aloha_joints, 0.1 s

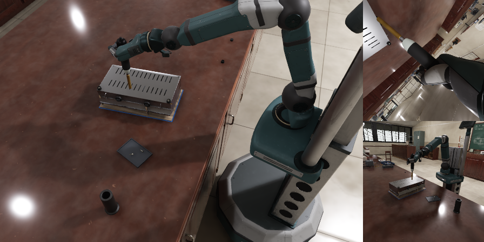R joints -24 13 102 -10 -93, 686 247 305, 96 -22 -17, 19 96 -19, 0, tips 36 65 102, 20 35 71, 5 35 71. Torso joints 446. Base. Camera 13 847 944, 34 -53 -78, -84 -53 -1
[-0.427, 0.222, 1.781, -0.178, -1.619, 0.00, 0.036, 0.065, 0.102, 0.020, 0.035, 0.071, 0.005, 0.035, 0.071, 0.446, 0.000, 0.000, 0.000]

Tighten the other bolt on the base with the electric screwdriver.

[-0.442, 0.064, 1.959, -0.185, -1.618, 0.00, 0.034, 0.073, 0.097, 0.021, 0.046, 0.055, 0.005, 0.045, 0.052, 0.446, 0.000, 0.000, 0.000]
